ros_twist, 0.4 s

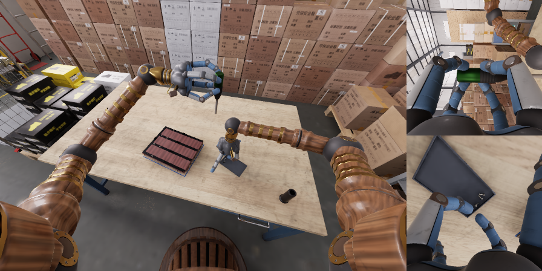R 613 -148 27, 0 -1 -100, 66 75 0, 14, tips 0 -17 163, 144 0 159, 0 17 163, -144 0 160. L 636 -55 527, -18 -98 -1, -71 14 -69, 39, tips 0 31 176, 30 2 177, -1 -28 176, -28 -2 176. Base. Head 0 50. Camera 115 0 834, 64 0 -77, 0 -100 0

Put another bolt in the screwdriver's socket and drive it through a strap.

right_twist: {linear: {x: -0.013, y: 0.008, z: -0.047}, angular: {x: 0.01, y: 0.01, z: -0.04}}
right_gripper: {position: 0.015}
right_thumb: {thumb_x: 0.000, thumb_y: 0.000, thumb_z: 0.000}
right_index: {index_x: 0.000, index_y: 0.000, index_z: 0.000}
right_middle: {middle_x: 0.000, middle_y: 0.000, middle_z: 0.000}
right_ring: {ring_x: 0.000, ring_y: 0.000, ring_z: 0.000}
left_twist: {linear: {x: 0.000, y: 0.000, z: 0.000}, angular: {x: 0.00, y: 0.00, z: 0.00}}
left_gripper: {position: 0.024}
left_thumb: {thumb_x: 0.000, thumb_y: 0.000, thumb_z: 0.000}
left_index: {index_x: 0.000, index_y: 0.000, index_z: 0.000}
left_middle: {middle_x: 0.000, middle_y: 0.000, middle_z: 0.000}
left_ring: {ring_x: 0.000, ring_y: 0.000, ring_z: 0.000}
cmd_vel: {linear: {x: 0.000, y: 0.000}, angular: {z: 0.000}}
head: {pan: 0.00, tilt: 0.00}
